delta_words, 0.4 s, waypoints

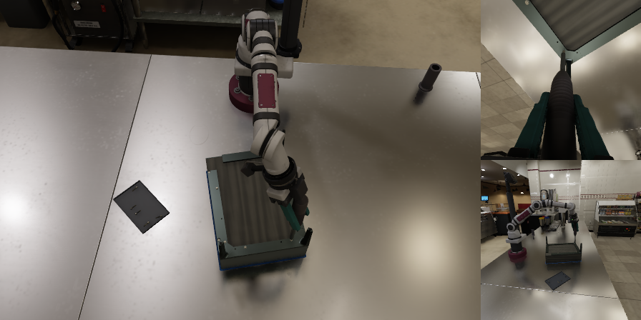R 133 874 405, 34 92 -21, 54 0 84, 32. Camera 1108, 0 84 54, 100 0 0

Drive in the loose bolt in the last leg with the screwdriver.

R down 5 close 32
